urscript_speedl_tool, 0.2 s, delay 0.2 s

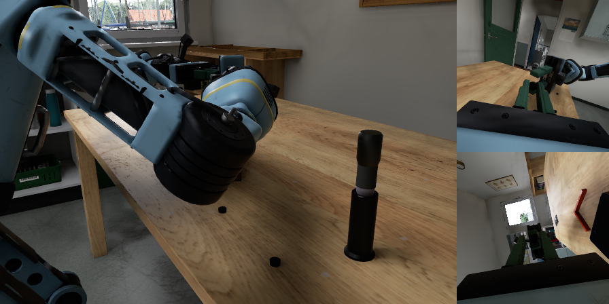R -13 116 944, -18 0 98, 0 100 0, 30. L -31 116 968, 71 0 -70, -70 0 -71, 16. Base. Camera 356, -1 31 95, 100 2 0

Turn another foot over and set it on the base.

speedl(in_tool([-0.001, 0.000, 0.003, 0.00, 0.00, 0.00]), a=5) # right
rq_move(185) # right
speedl(in_tool([0.000, 0.000, 0.000, 0.00, 0.00, 0.00]), a=5) # left
rq_move(255) # left
set_base([0.000, 0.000, 0.00])
